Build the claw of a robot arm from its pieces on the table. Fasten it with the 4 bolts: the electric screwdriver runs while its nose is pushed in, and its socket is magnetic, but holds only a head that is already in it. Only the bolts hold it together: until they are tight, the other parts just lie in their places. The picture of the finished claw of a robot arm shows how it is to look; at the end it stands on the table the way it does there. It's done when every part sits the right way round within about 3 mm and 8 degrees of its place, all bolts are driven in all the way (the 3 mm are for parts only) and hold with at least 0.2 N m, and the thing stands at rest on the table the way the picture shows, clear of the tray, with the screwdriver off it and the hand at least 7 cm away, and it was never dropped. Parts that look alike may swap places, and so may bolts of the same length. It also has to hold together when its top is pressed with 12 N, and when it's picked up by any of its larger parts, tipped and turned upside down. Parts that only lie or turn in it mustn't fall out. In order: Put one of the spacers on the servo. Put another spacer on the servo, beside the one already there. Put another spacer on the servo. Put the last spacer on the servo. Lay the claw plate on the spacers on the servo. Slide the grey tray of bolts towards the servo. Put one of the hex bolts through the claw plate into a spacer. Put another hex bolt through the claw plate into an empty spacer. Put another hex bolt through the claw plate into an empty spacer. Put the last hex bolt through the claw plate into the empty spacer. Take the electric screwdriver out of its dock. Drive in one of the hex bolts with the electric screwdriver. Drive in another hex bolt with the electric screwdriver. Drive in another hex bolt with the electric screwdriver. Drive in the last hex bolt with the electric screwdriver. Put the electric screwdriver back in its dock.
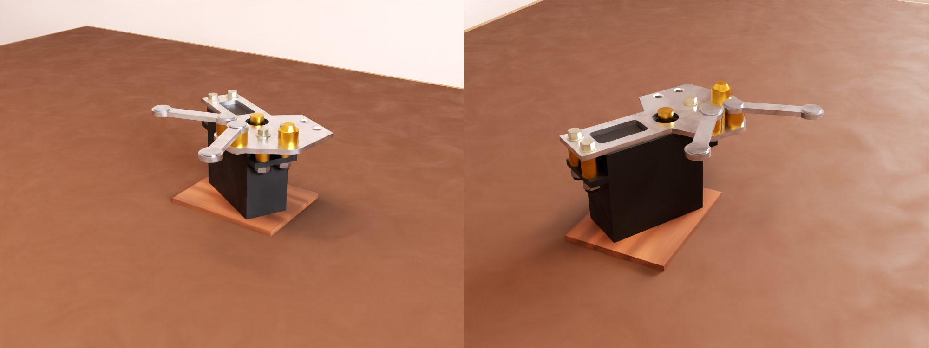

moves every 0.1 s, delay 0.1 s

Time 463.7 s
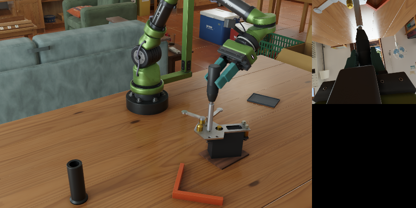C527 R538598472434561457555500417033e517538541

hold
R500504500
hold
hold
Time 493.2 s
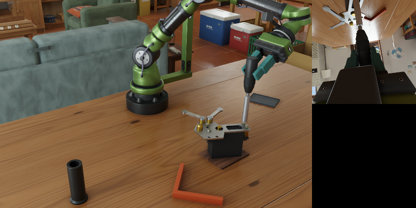C527 R565595481434561457555500417033e536549545

R479489497
R468494495
R460498495
R457499495
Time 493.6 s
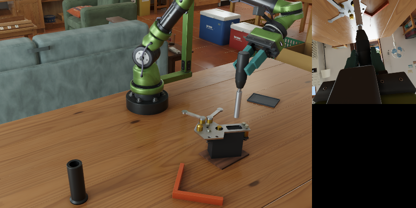C527 R554591480434561456555500417033e526541547

R461500496
R468503496
R478506498
R489507499
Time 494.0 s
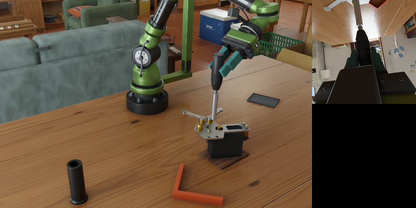C527 R537593477434561457555500417033e516536548

R497506500
R500504500
hold
hold
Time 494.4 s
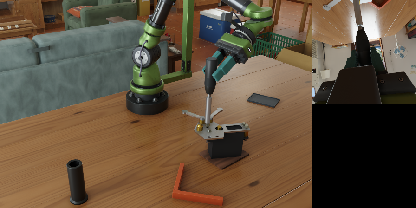C527 R537595477434561457555500417033e516537548

hold
Re503500504
hold
hold
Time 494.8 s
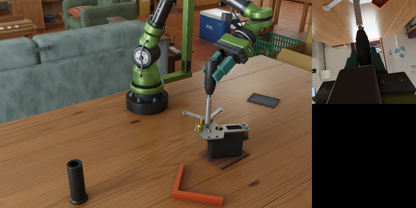C527 R537595477434561457555500417033e517537549

R500499500
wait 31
R500501500
R500504500
R500505500
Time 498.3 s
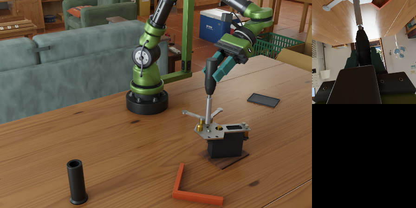C527 R537596477434561457555500417033e517537549

R500505500
R500505500
R500504500
R500504501
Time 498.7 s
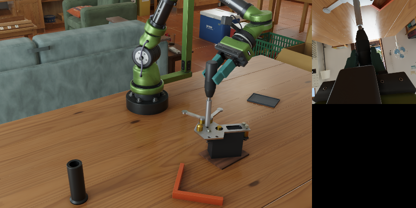C527 R537598477434561457555500417033e518537549

R500504501
hold
R500503500
R500503500
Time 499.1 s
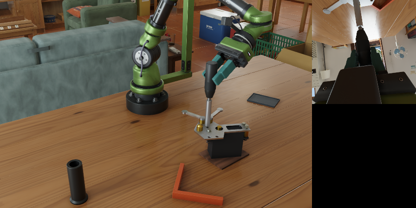C527 R537598477434561456555500417033e518537549

hold
R500504500
hold
hold
